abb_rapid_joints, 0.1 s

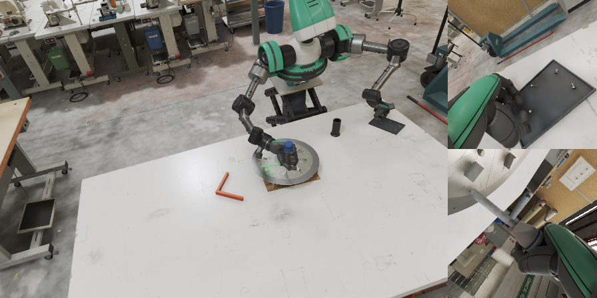R joints 59 45 -20 66 107 -42 -152, 771 -383 173, 99 -10 -9, 8 99 -14, 0, tips 35 64 103, 20 37 69, 6 36 69, -9 32 64, -22 30 62. L joints 106 44 -105 103 79 -112 167, 480 247 14, 0 0 -100, 29 -96 0, 2, tips 17 -35 107, 18 -60 108, 6 -43 74, -9 -40 66, -22 -39 60. Torso joints 150. Base. Camera 1562 -770 1064, -75 12 -66, 26 96 -13
T_ROB_R: MoveAbsJ [58.6,45.1,-19.9,66.0,107.1,-41.6,-151.5], vmax, fine, tool0;
T_ROB_R: g_MoveTo 0.0;
T_ROB_R: Set_thumb [35.1,63.9,102.5];
T_ROB_R: Set_index [19.9,37.4,68.9];
T_ROB_R: Set_middle [5.6,36.2,68.7];
T_ROB_R: Set_ring [-9.1,31.6,64.2];
T_ROB_R: Set_little [-21.7,30.1,61.9];
T_ROB_L: MoveAbsJ [105.7,43.6,-105.5,103.4,79.2,-111.8,166.7], vmax, fine, tool0;
T_ROB_L: g_MoveTo 2.1;
T_ROB_L: Set_thumb [17.4,-34.5,106.5];
T_ROB_L: Set_index [18.4,-59.7,108.1];
T_ROB_L: Set_middle [6.5,-43.4,74.0];
T_ROB_L: Set_ring [-9.5,-40.5,66.2];
T_ROB_L: Set_little [-21.5,-39.0,59.8];
Set_torso [149.8];
Set_base [0.0,0.0,0.0];

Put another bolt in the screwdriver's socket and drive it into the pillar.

T_ROB_R: MoveAbsJ [58.1,44.6,-19.5,65.6,107.5,-41.5,-152.6], vmax, fine, tool0;
T_ROB_R: Set_thumb [34.2,65.9,101.7];
T_ROB_R: Set_index [20.6,43.5,55.9];
T_ROB_R: Set_middle [6.0,43.2,56.6];
T_ROB_R: Set_ring [-10.2,41.5,55.2];
T_ROB_R: Set_little [-20.6,39.0,48.8];
T_ROB_L: MoveAbsJ [105.7,43.5,-105.4,103.2,79.2,-111.8,166.6], vmax, fine, tool0;
T_ROB_L: g_MoveTo 1.7;
T_ROB_L: Set_thumb [17.3,-34.7,106.0];
T_ROB_L: Set_index [17.8,-59.2,107.4];
T_ROB_L: Set_middle [6.5,-43.5,74.2];
T_ROB_L: Set_ring [-9.5,-40.4,66.3];
T_ROB_L: Set_little [-20.8,-39.2,59.1];
